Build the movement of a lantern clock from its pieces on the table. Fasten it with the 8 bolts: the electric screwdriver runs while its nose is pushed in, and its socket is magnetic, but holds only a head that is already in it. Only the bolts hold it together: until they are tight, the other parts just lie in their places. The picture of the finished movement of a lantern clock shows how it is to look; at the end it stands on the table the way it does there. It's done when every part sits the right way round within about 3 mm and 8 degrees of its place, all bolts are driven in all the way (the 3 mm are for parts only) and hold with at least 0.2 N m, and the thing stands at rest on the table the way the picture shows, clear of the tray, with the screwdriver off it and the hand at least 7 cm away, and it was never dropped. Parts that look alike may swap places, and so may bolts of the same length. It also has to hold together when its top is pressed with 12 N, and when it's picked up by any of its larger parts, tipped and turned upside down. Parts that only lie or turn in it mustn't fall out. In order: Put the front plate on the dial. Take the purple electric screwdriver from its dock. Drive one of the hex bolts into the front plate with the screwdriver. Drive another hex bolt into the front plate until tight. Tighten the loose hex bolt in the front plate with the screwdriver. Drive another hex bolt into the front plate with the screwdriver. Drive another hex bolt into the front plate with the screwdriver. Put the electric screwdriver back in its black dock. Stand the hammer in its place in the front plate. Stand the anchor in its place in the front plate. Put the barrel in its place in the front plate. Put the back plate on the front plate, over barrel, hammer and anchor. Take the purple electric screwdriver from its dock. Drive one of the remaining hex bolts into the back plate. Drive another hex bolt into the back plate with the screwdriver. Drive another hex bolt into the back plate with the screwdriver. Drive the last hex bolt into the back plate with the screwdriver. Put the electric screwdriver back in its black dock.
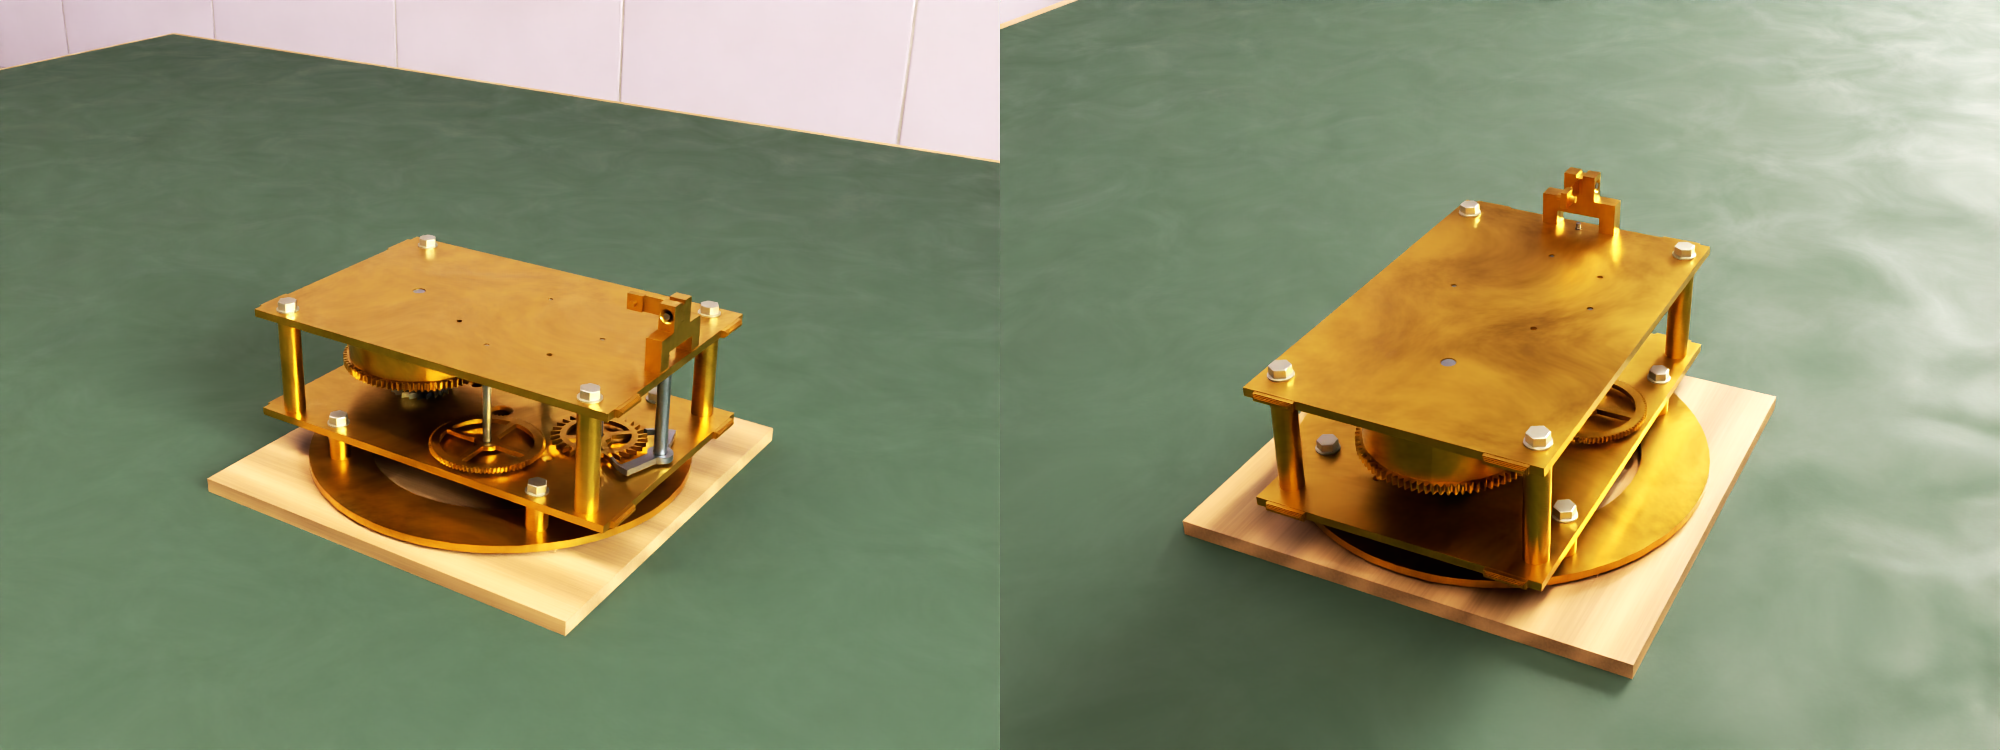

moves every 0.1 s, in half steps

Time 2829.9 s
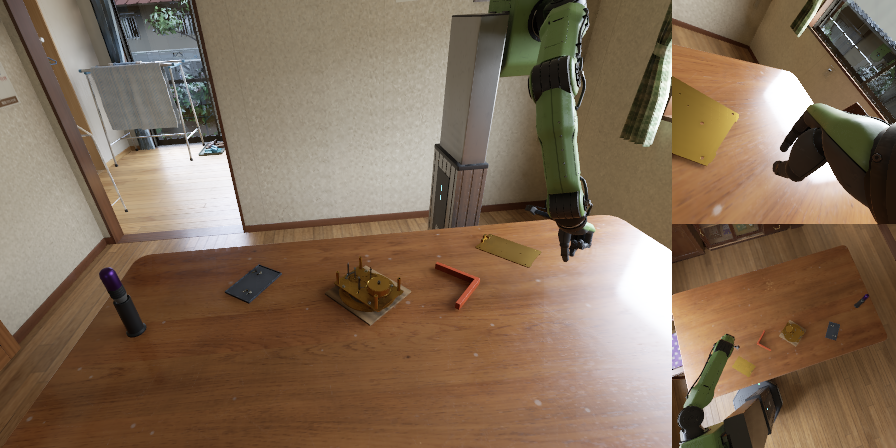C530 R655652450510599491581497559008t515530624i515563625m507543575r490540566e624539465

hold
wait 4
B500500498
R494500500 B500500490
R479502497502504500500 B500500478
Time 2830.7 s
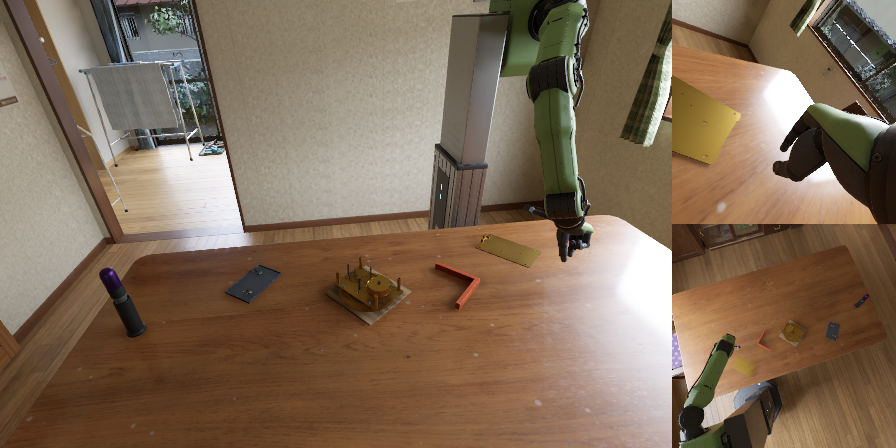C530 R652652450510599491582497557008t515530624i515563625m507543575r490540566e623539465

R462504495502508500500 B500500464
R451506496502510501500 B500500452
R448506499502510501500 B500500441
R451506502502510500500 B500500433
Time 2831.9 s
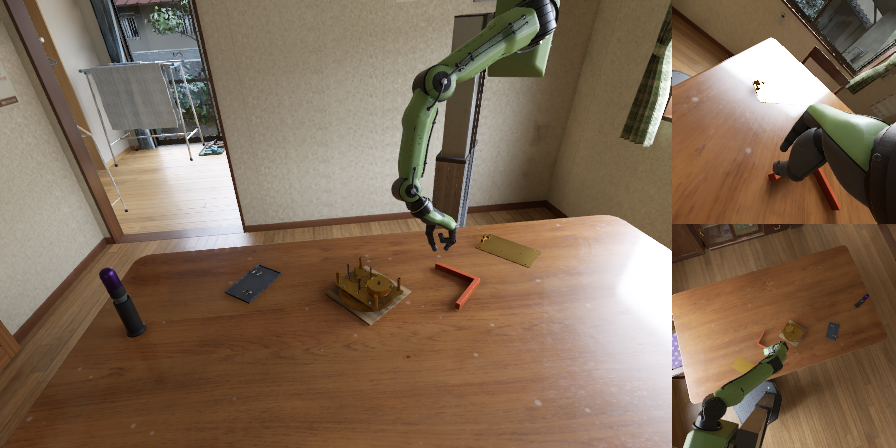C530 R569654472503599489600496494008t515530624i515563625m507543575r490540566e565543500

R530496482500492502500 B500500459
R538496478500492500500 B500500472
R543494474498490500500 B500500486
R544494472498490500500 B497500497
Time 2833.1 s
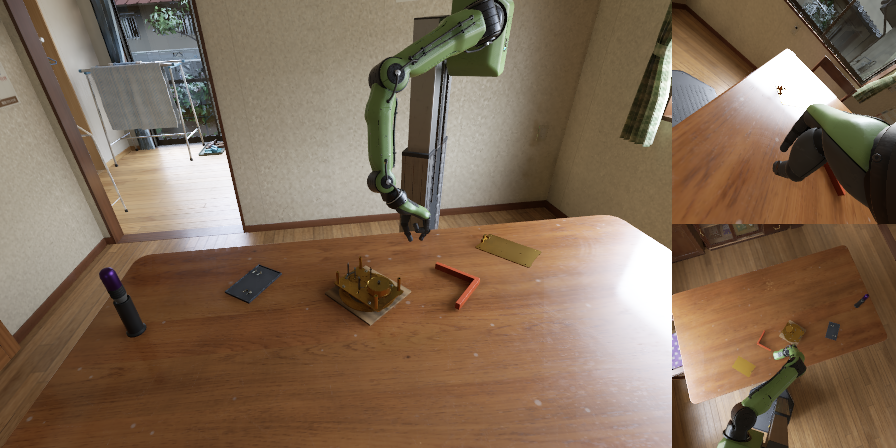C530 R552652484504599487600497504008t515530624i515563625m507543575r490540566e536538512

B431499513
B434499512
B438499511
R500502500 B445499510
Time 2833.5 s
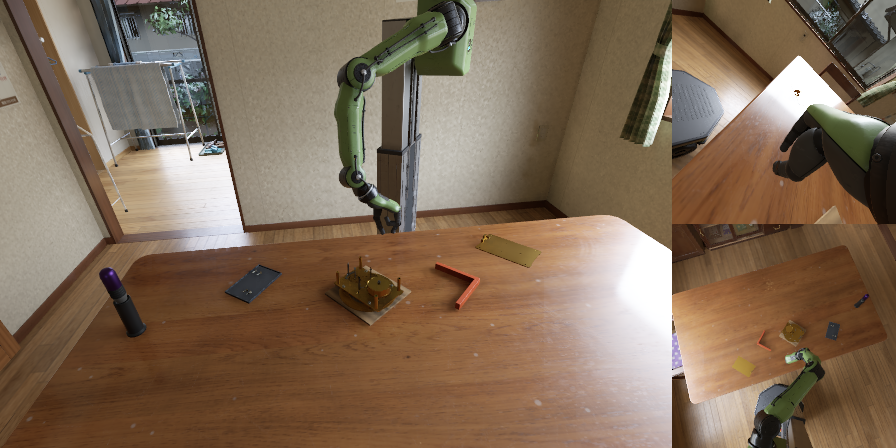C530 R532652496504599487600497508008t515530624i515563625m507543575r490540566e515538522

B453500509
R496500501500502500500 B464500506
R496500501 B475500505
R498500500 B487500503
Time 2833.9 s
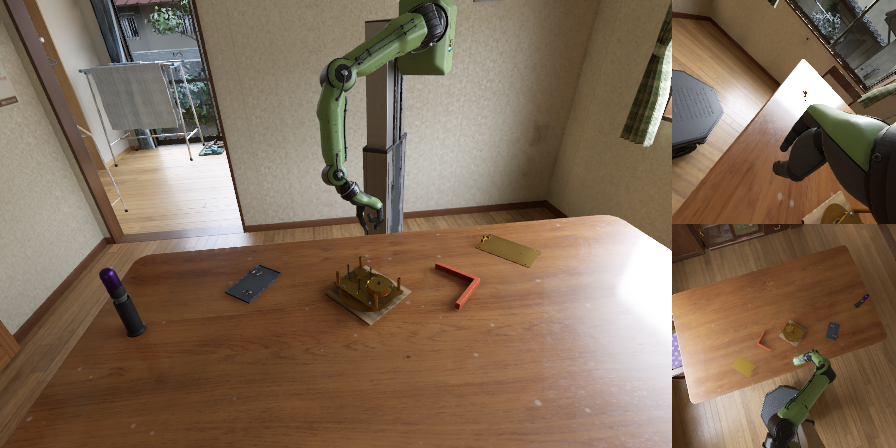C530 R520652502505599487600496509008t515530624i515563625m507543575r490540566e502538529

R498502499 B496500504
R505500497 B500500512
R518498491500498502500 B501500524
R532492488498494500500 B501500536
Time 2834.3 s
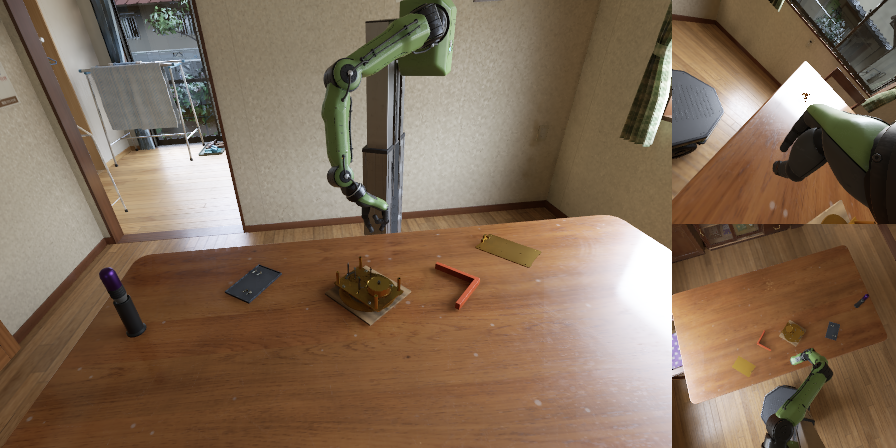C530 R528652498505599488599497514008t515530624i515563625m507543575r490540566e504539527

R538492488498492500500 B500500547
R545490489498490500500 B500500557
R543492491498490500500 B500500565
R538494494500492500500 B500500571
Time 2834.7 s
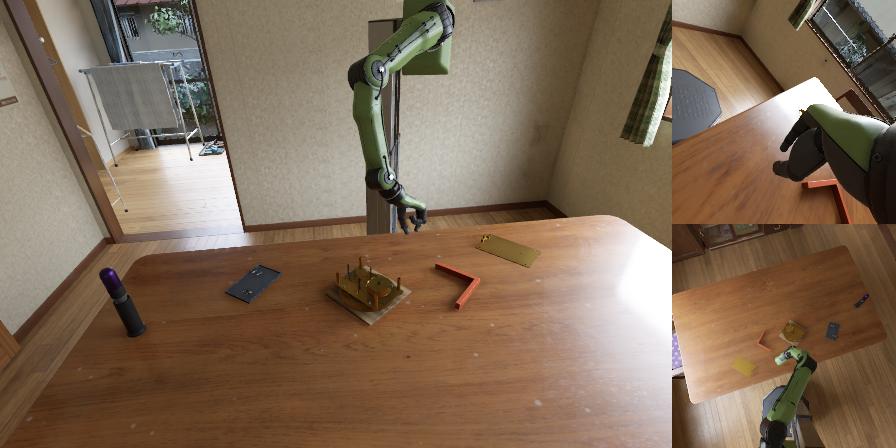C530 R557650491508599487593497537008t515530624i515563625m507543575r490540566e522536513

R531494498500494500500 B500500576
R525494500500494500500 B500500579
R519494501 B500500581
R513496503 B500500581
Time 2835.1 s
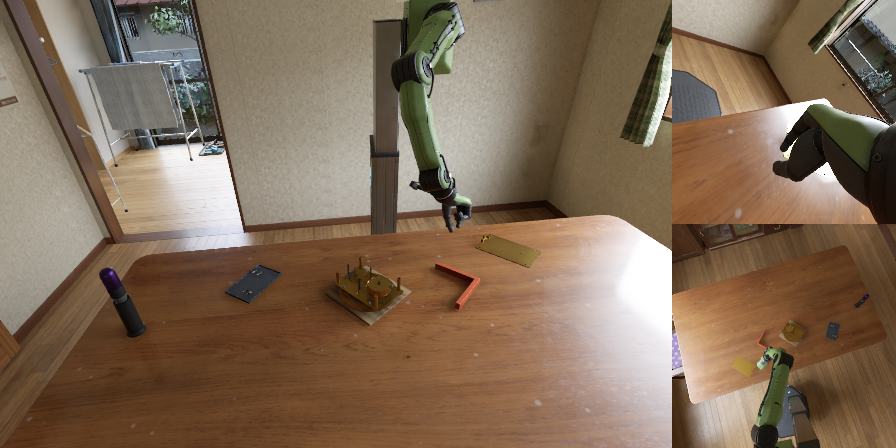C530 R591649491511599490580497560008t515530624i515563625m507543575r490540566e550535501

B500500579
R498500500 B500500576
R489502499 B500500569
R483504496500504500500 B500500562
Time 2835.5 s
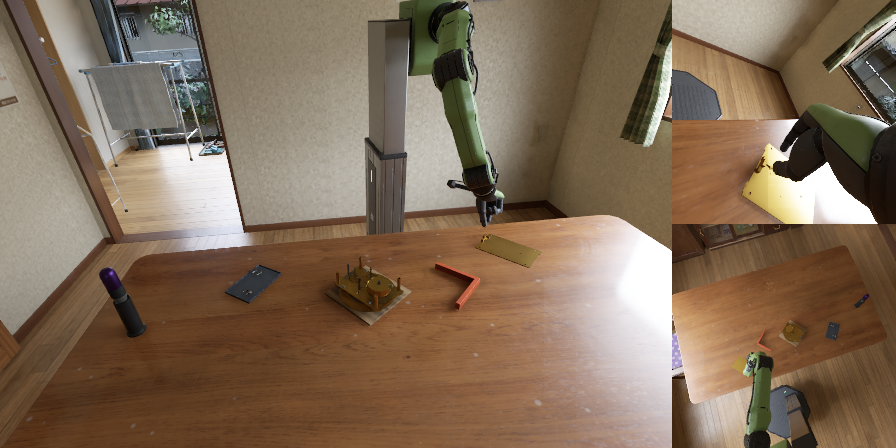C530 R616649497512599493565497576008t515530624i515563625m507543575r490540566e576535499

R475504492500506500500 B500500553
R472506489500506500500 B500500543
R465506484500508500500 B500500532
R462508481502508500500 B500500520
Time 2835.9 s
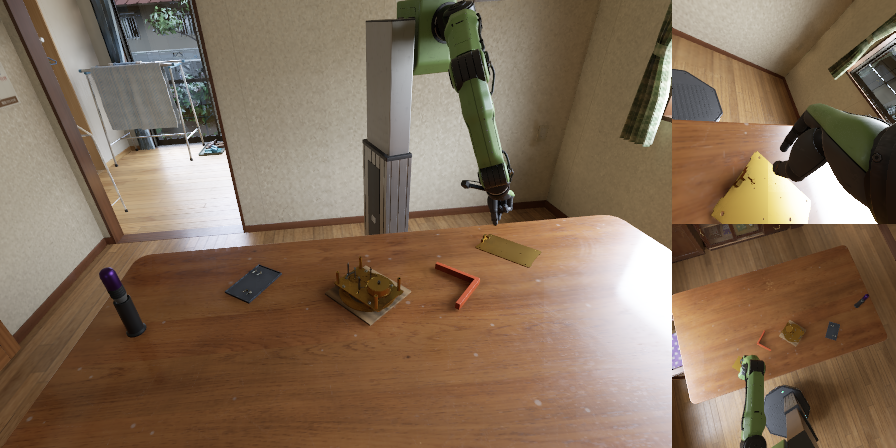C530 R624651500513599494560497580008t515530624i515563625m507543575r490540566e587536501

R458508480502508501500
R458508482500508502500
R465506486500508502500
R479502491500506500500
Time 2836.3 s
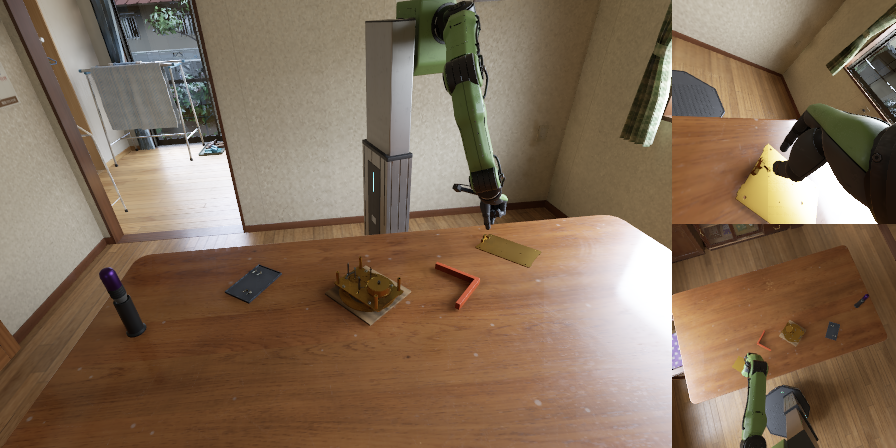C530 R617652497511599495564497577008t515530624i515563625m507543575r490540566e585538503

R491500496
R496500499
hold
hold
R500500502
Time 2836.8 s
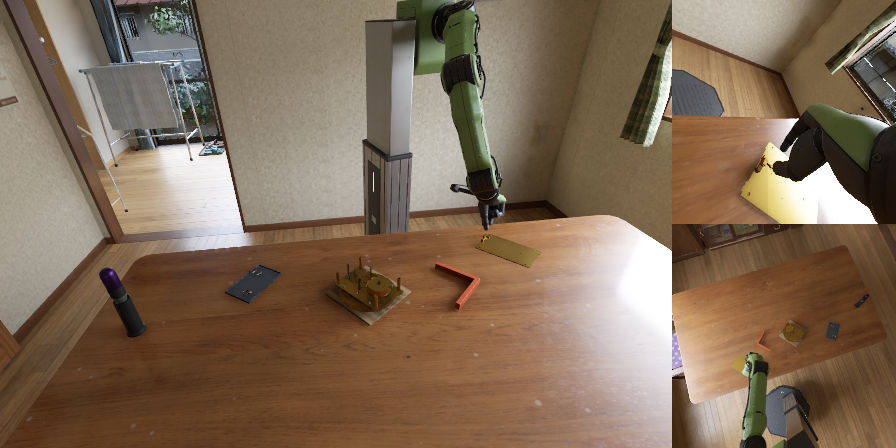C530 R616652496512599494565497576008t515530624i515563625m507543575r490540566e583539503

hold
R500500500
hold
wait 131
R502504500498502499500
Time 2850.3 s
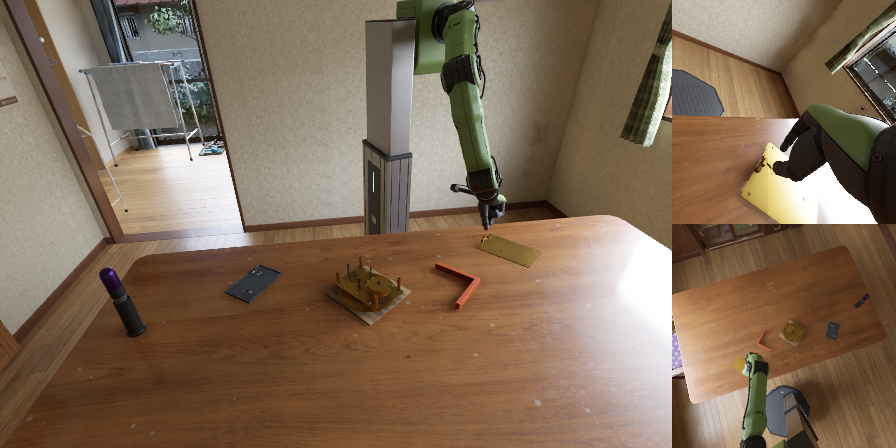C530 R616652496512599494565497576008t515530624i515563625m507543575r490540566e583539503

R504512499495504497500
R505522497493508496500
R505528497490510494500
R503530497490508494500
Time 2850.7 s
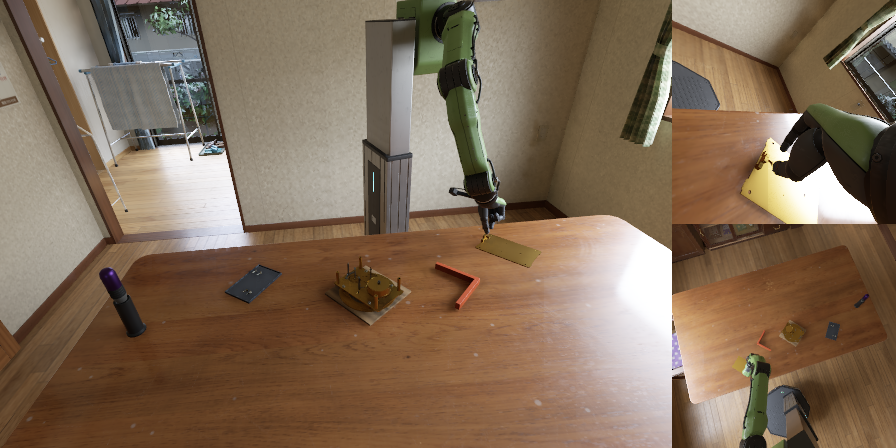C530 R617656495514598489568499573008t515530624i515563625m507543575r490540566e581543506

R502526500491506496500
R500520500493506496500
R500516502
R500512500497504497500
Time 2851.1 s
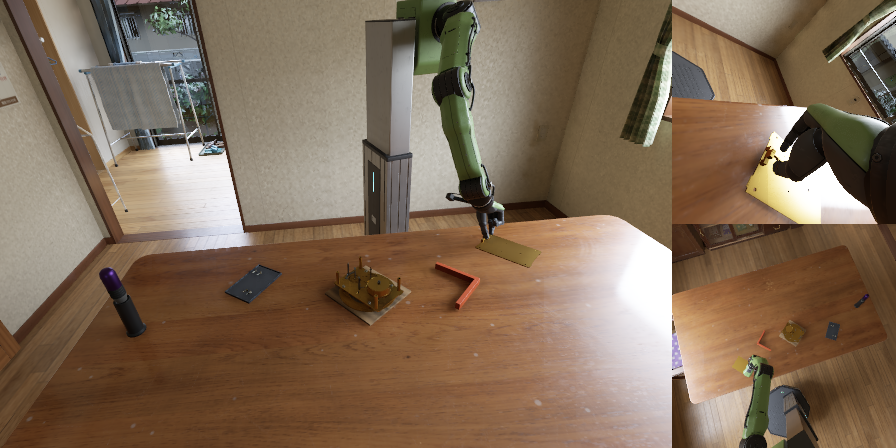C530 R617661495516597484571500570008t515530624i515563625m507543575r490540566e579547508

R500512500
R500510500498502499500
R500506500
R502504500498500499500
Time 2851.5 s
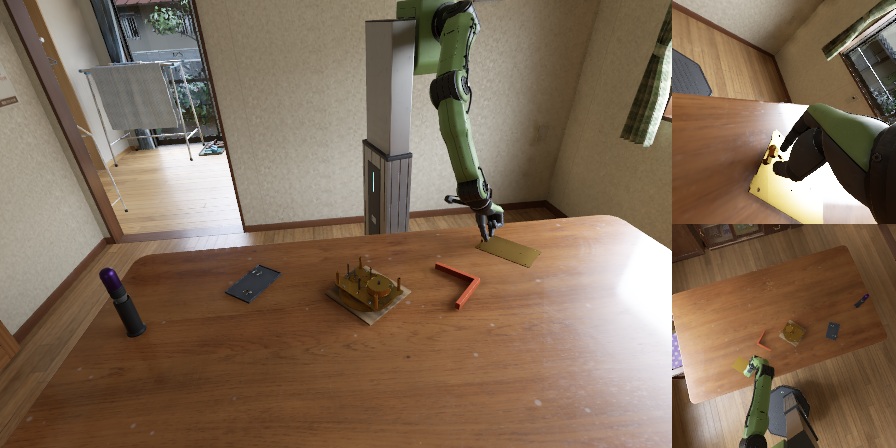C530 R618663495517597482572500569008t515530624i515563625m507543575r490540566e578549510

hold
R500502500
hold
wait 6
R500502502
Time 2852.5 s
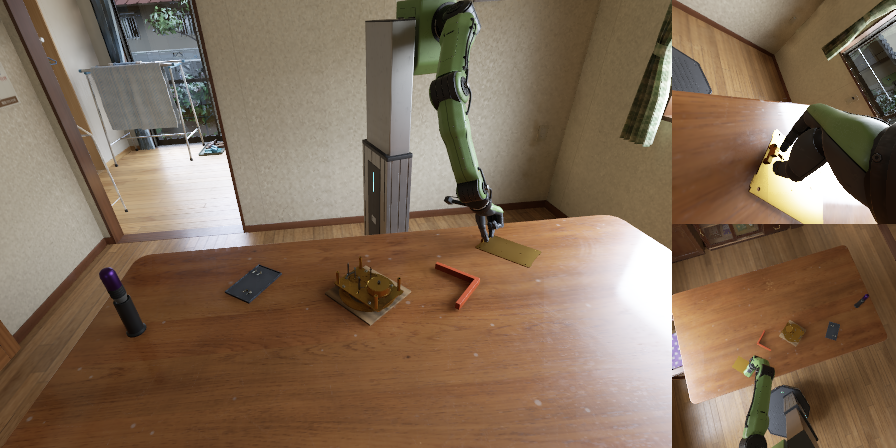C530 R618663495518597481572500569008t515530624i515563625m507543575r490540566e578550510

R500504502
R500506500
R500504498500500502500
R500502500
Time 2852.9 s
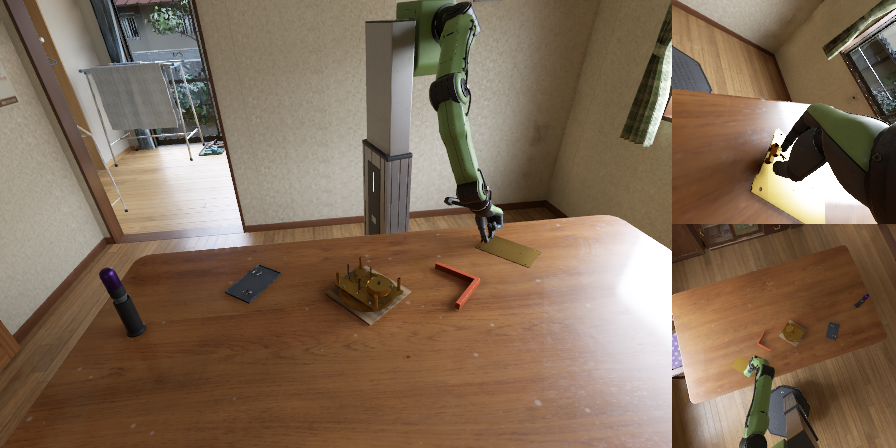C530 R618664495517597481572501569008t515530624i515563625m507543575r490540566e578551510

hold
hold
hold
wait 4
Rt500505500i501496500
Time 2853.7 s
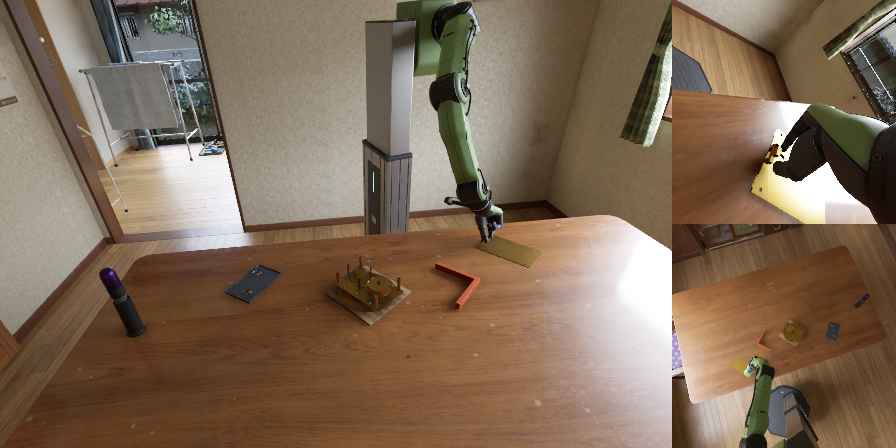C530 R618664495517597481572501569008t515530624i515563625m507543575r490540566e578551510

hold
Ri501496500
Rt500502499m500500499
Rt500505499i500495499m500500497r500500497
Rt500505499
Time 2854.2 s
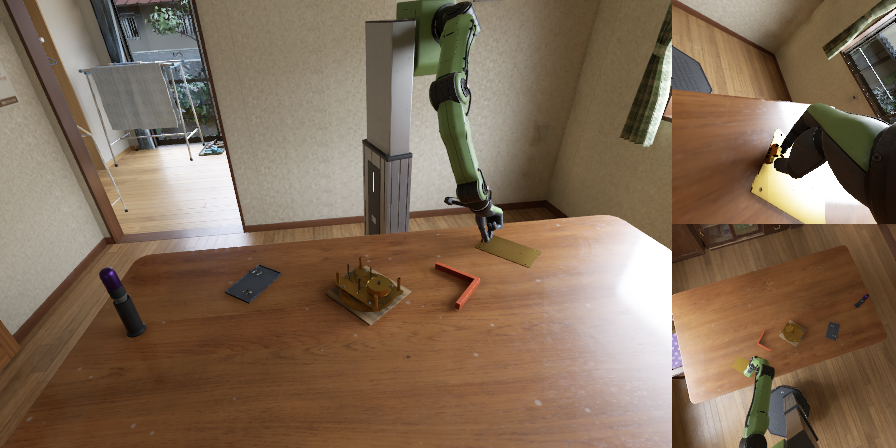C530 R618664495517597481572501569000t515536624i516558625m507543574r490540566e578551510

Rt500504499i500496499m500500497r500500497
Rt500504499i500497499m500500497r500500497
Rm500500497
Rm500500497r500501497
Ri500499500m500500497
Rt500504499
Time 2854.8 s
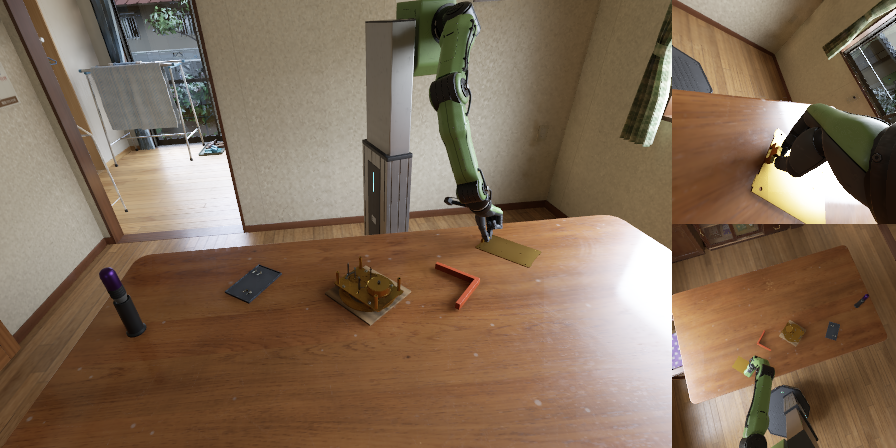C530 R618664495517597481572501569000t515538624i516554624m507544567r490541560e578551510

Rm500501498r500501499
hold
Ri500498500
Rt500504499
hold
Rt500505499
Ri500498499
Rt500509497i501494497r500500499
Rt500510497i501493497m500500498r500501498
hold
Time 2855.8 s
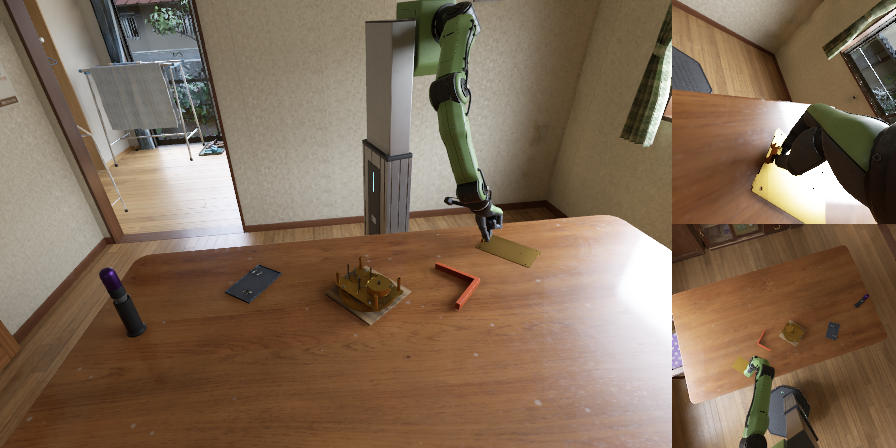C530 R618664495517597481572501569000t516541623i517552624m507545566r490542558e578551510

Ri501494498m500500498r500501498
Rm500500498
Ri501493497
hold
Ri501492497
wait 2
Rt500508497
R500496500
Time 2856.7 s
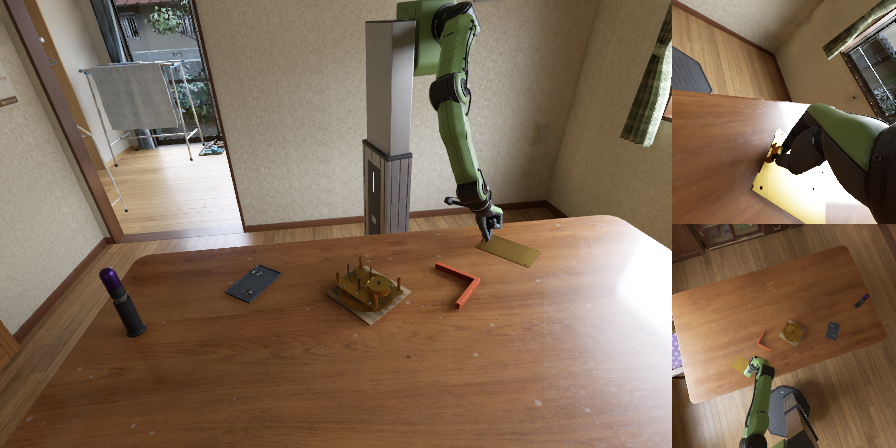C530 R618664495517597481572501569000t516542623i517552624m507545563r490543556e578551510

R500492500
R500490500
hold
R500496500
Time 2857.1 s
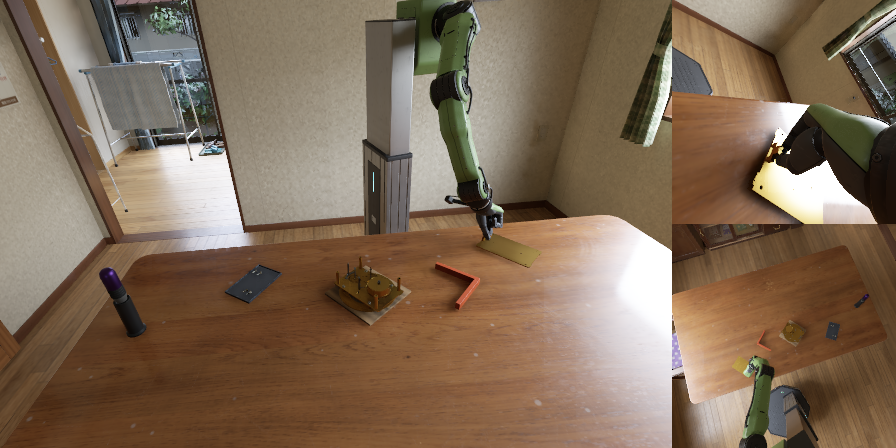C530 R618663495517597481572501569000t515542623i517552624m507545563r490543556e578549510

hold
hold
hold
hold
hold
Rt501507498
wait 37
R499498502
R501496504500502500500
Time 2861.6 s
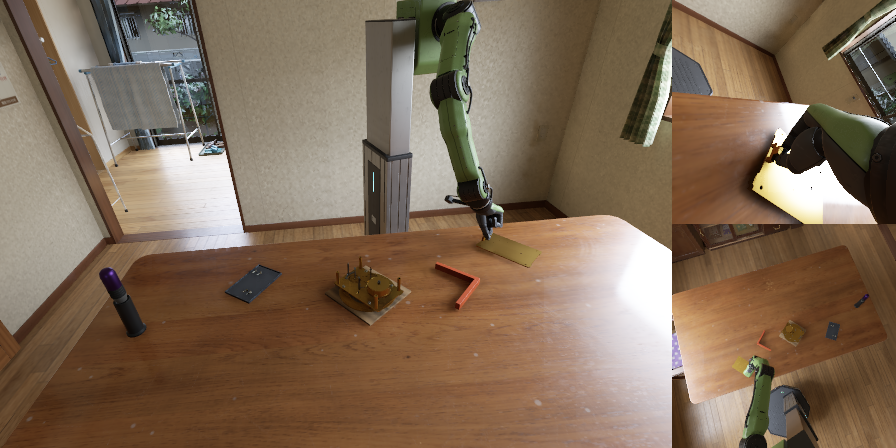C530 R618663495517597481572501569000t515542624i517552624m507545563r490543556e578549510

R502496508502504501500t501508497
R502498510505504503500
R501500510505506503500
R501500510505506503500
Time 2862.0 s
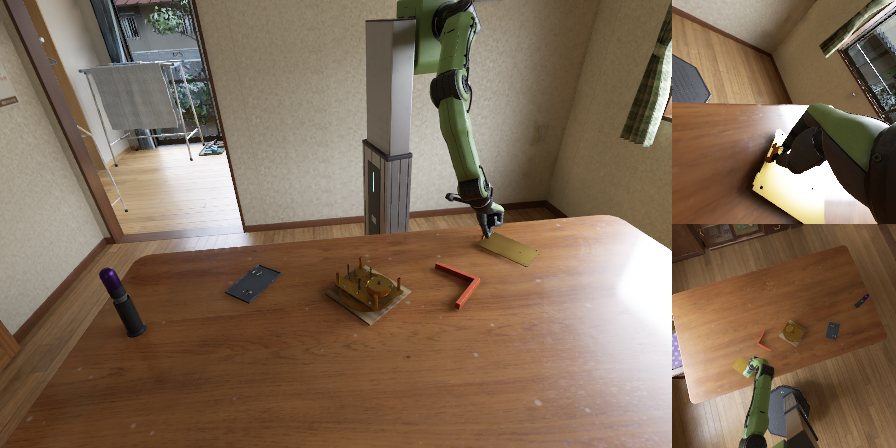C530 R618662497515598484575500566000t516542623i517552624m507545563r490543556e578548510

R501500512505506503500
R503498512505506503500
R503498512505506503500
R501498512503506503500
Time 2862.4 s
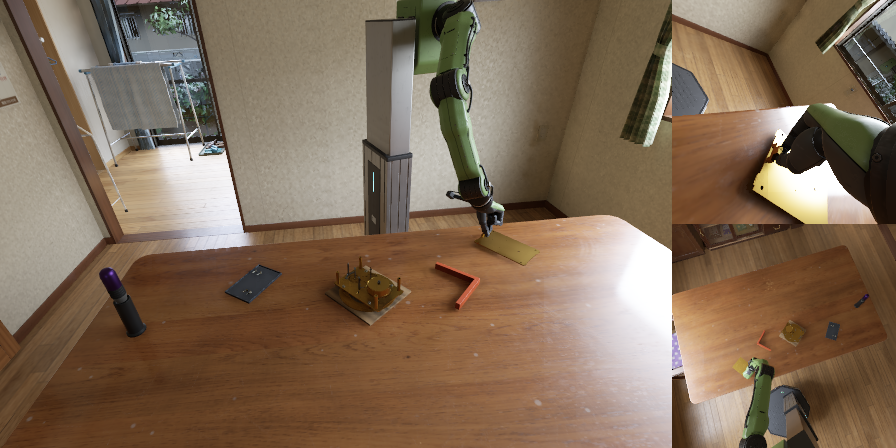C530 R619662499512598486578499563000t516542623i517552624m507545563r490543556e578548509

R501498512503506503500
R503498512505506503500
R503498512504506501500
R503498512502504501500t501507498
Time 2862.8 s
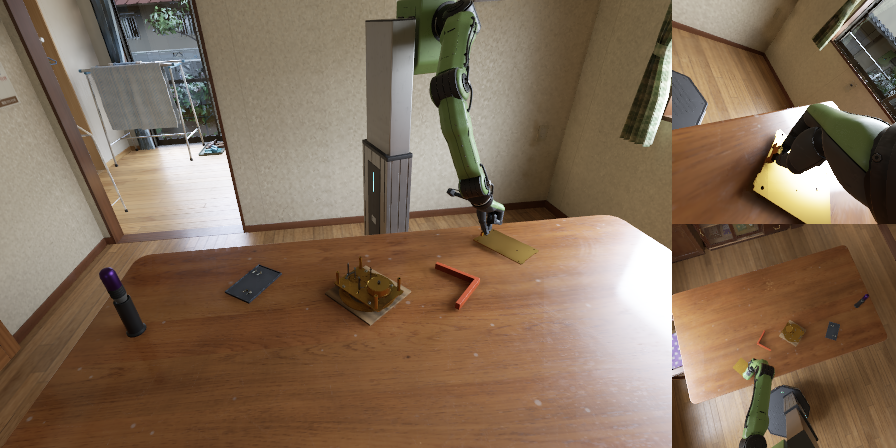C530 R619662502509599489580499560000t516542623i517551624m507545563r490543556e578548509

R503500514503506503500
R503498514505506503500i501492497
R503498514505506503500
R503498512505506503500
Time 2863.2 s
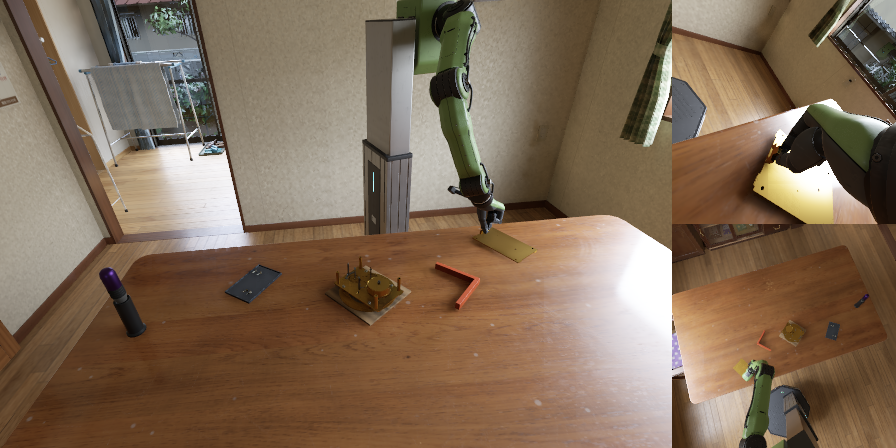C530 R619662504507599491583499556000t516542624i517551624m507545563r490543556e578547509

R503498512503506503500
R503498512503506503500
R503500514502506501500
R503500514504506501500
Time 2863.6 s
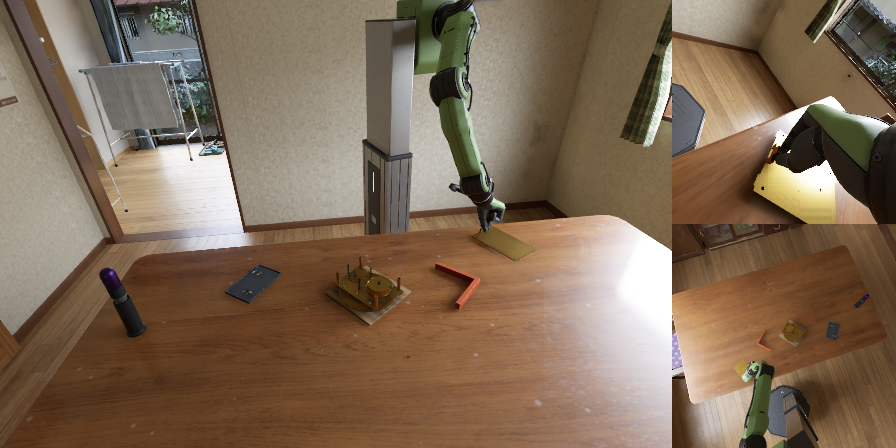C530 R620662507504600494585500552000t516542624i517551624m507545563r490543556e578547509

R505498511504506501500
R505498511503506503500
R505498511503506503500
R505498513502506501500
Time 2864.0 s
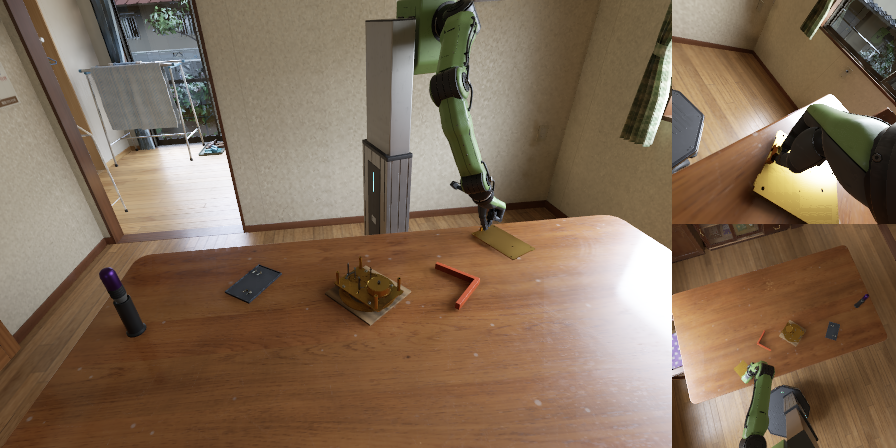C530 R621662509502600496587500548000t516542624i517551624m507545563r490543556e578547509

R505498511502506501500
R503498514502506501500
R503498514502506501500
R503498512502506501500
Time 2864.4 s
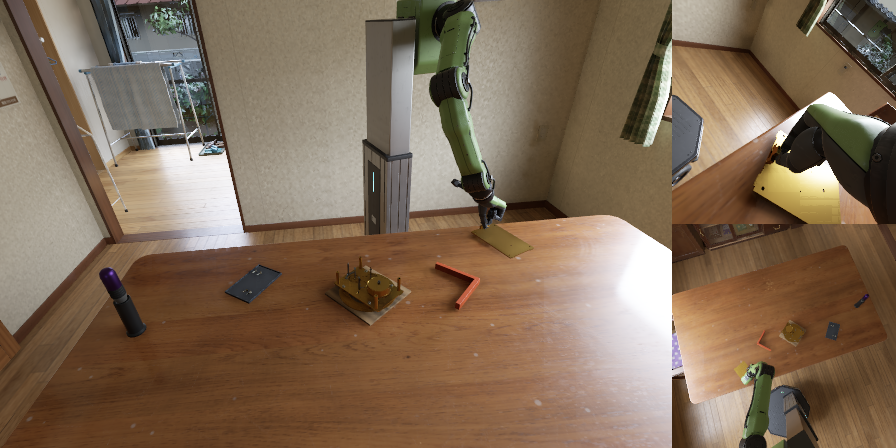C530 R622662512501600498589500545000t516543624i517551624m507545563r490543556e578547509

R503498512502506501500
R503500512502506501500
R505500511502508501500t501507497
R505498513503508503500
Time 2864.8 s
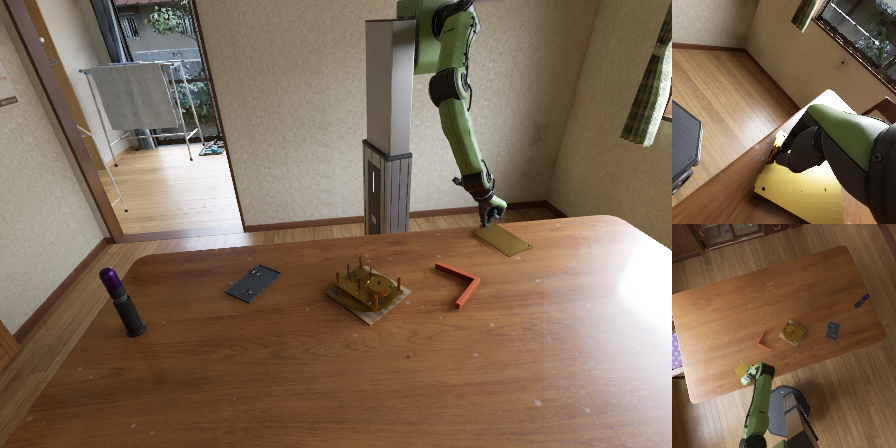C530 R623662514499600500592501540000t516543623i517551624m507545563r490543556e577547509

R505498513503506503500i502492497
R505500511502506501500
R505500511502506501500
R505500513502508501500
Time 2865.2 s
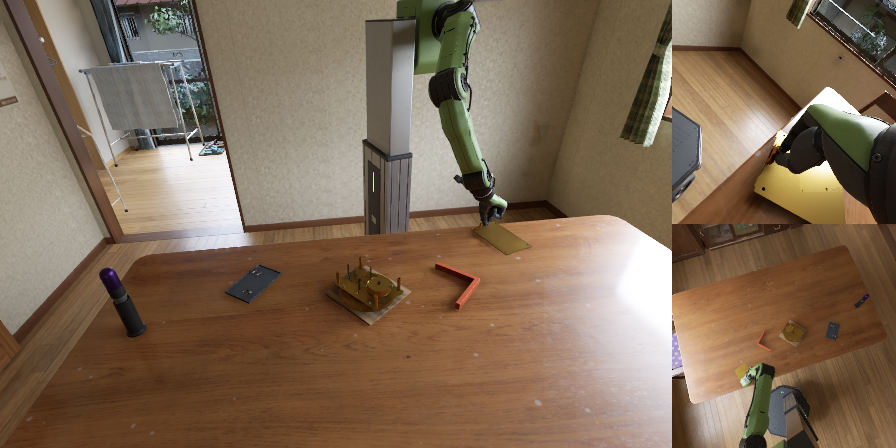C530 R624662516497600502593502536000t516543623i518551624m507545563r490543556e577547509

R505498513502508501500
R505498513502506501500
R507498511502506501500
R507498511502506501500
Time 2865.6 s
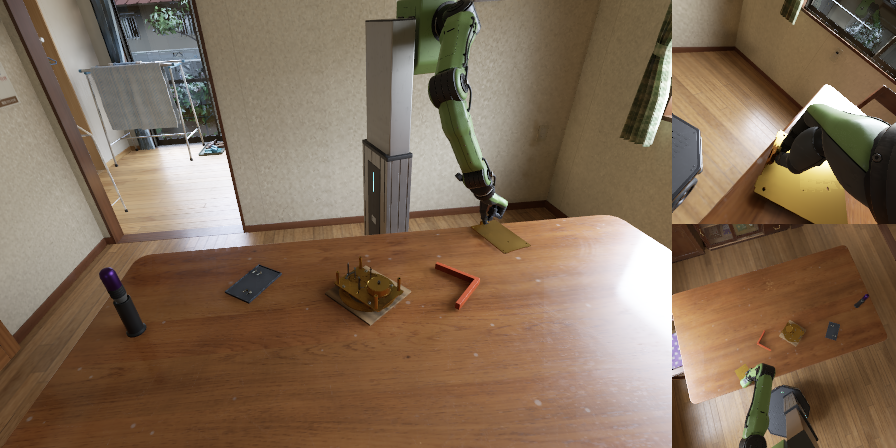C530 R625662519496600504595503531000t516543623i518551624m507545563r490543556e577547510

R507498511502506501500
R507498511502508501500
R509500512500508502500
R509498512500506502500
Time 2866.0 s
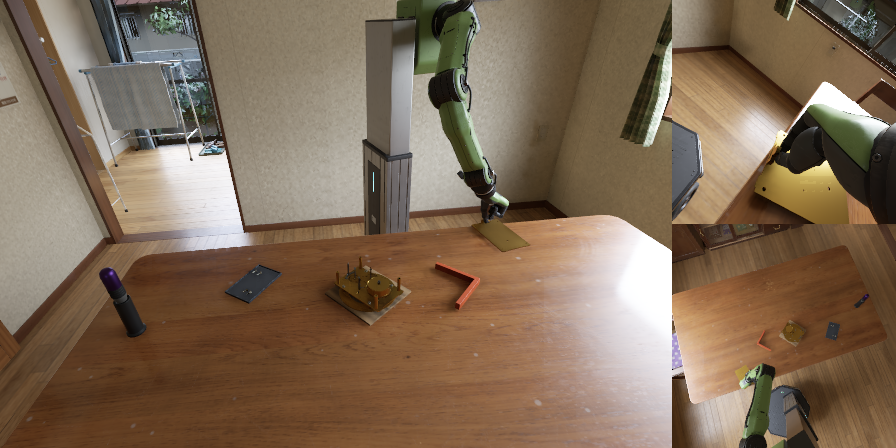C530 R626663521495600506596504527000t516543623i518551624m507545563r490543556e577548510

R507498511502506501500i500492497
R507498511502508501500
R509500510500508502500
R509498510500506502500
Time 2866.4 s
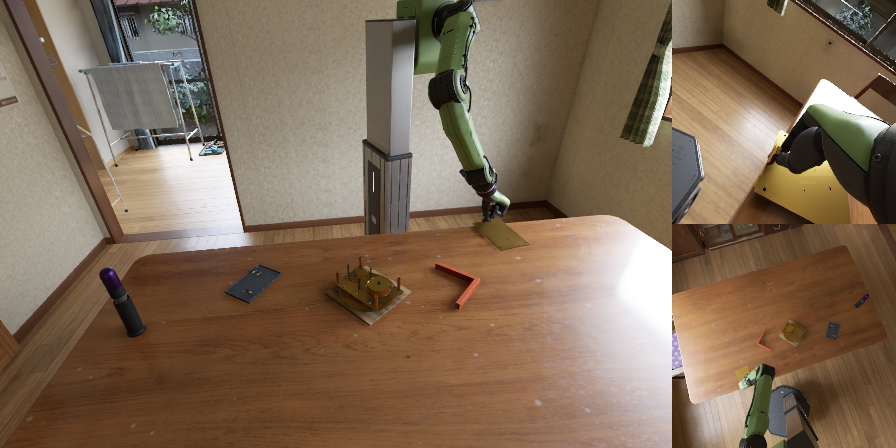C530 R628662523494600507597505522000t516543623i517551624m507545563r490543556e577548510

R509498510502506501500
R509498510502508501500
R508500508500508502500
R508500508500506502500
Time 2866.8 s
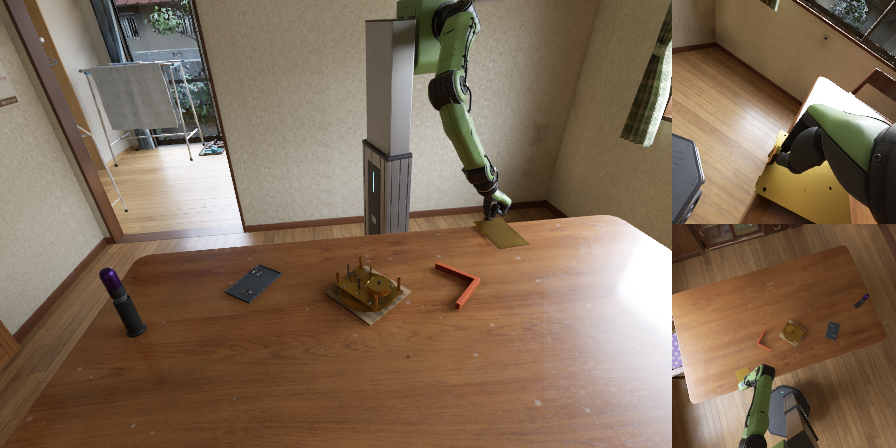C530 R630662525493599509598506517000t516543623i517551624m507545563r490543556e577549510

R509498510502506501500
R509498510502508501500
R509498510500508502500
R510498508500508502500
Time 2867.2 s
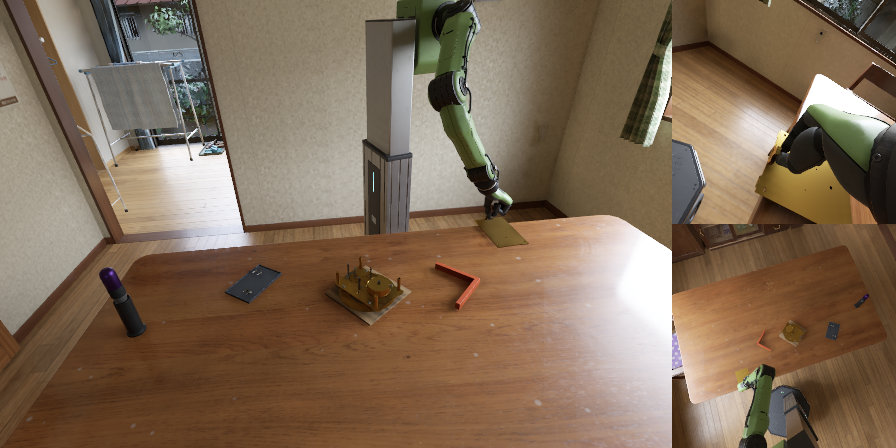C530 R631662526492599510599507511000t516543623i517551624m507545563r490543556e577550511

R511498510500508502500
R510500508500508500500
R510500508500506500500
R510498506500506500500t501506498
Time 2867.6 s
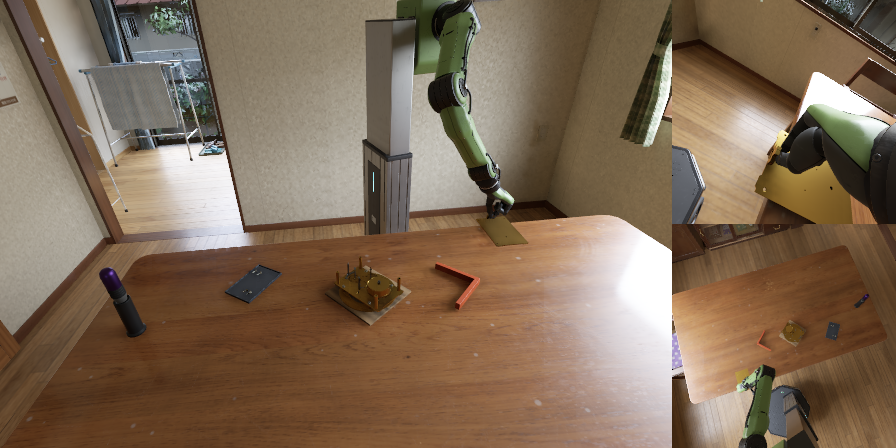C530 R634662528492599511600508506000t516543623i517551624m507545563r490543556e578551511

R510498508500508502500
R510498508500508502500i501491496
R510498508502508501500
R510500508500508500500t501507498
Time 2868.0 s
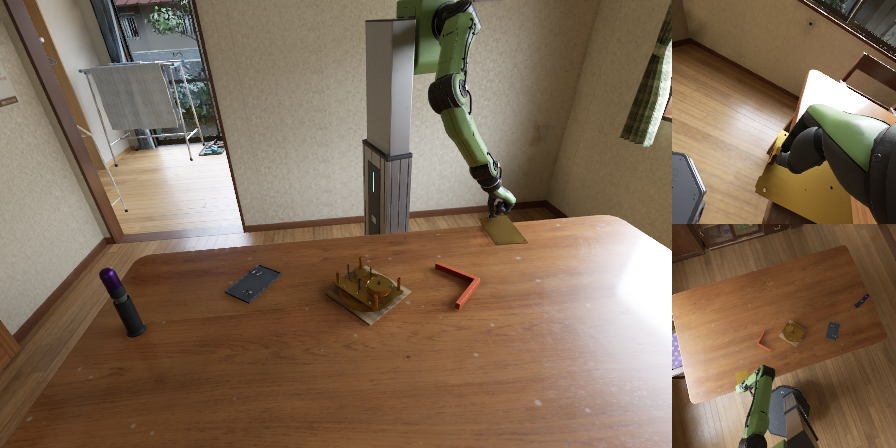C530 R636662529492599512600508500000t516542623i517550624m507545563r490543556e578552512

R512500507500508500500
R512498507500508500500i501492497
R512498505500508500500
R512498505500508500500
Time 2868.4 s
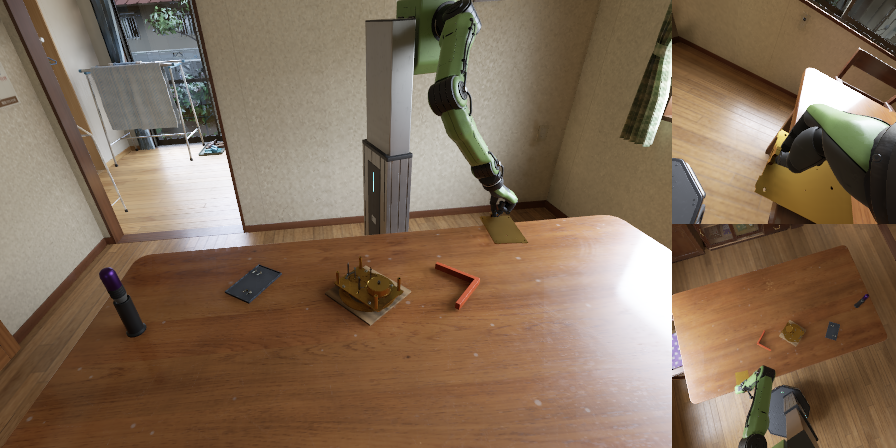C530 R638662530492599512599509495000t516543624i517550624m507545563r490543556e578553512

R512498505500508500500i502491496
R512498505500508500500
R512498505500508500500t501508497
R514498505500508500500
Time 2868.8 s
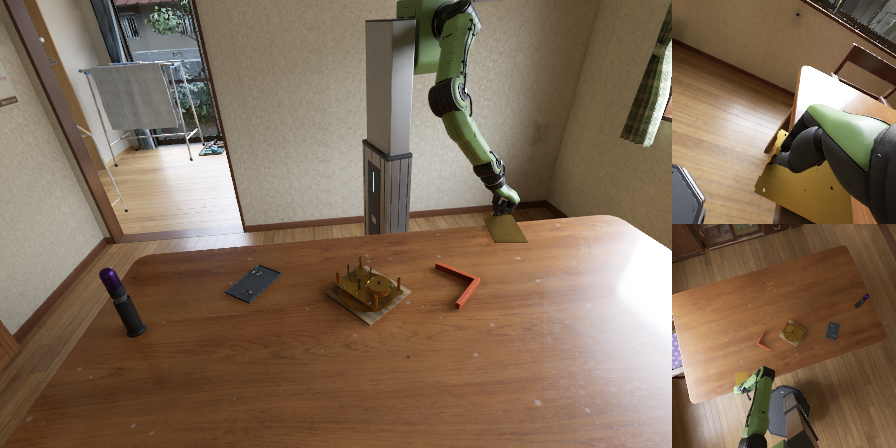C530 R640662531492599513599510489000t516542624i518550624m507545563r490543556e579554513

R514498505498508500500
R512498505498508500500
R511498503500508500500
R513498503500508500500
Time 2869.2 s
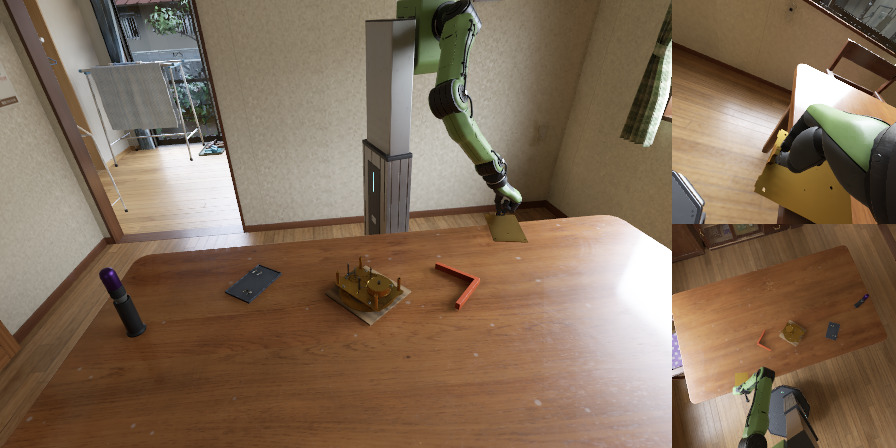C530 R643662532492599513598510483000t516543624i518550624m507545563r490543556e579556514

R513498503498508500500
R513498503498508500500
R511498503500508500500
R511498501500508500500
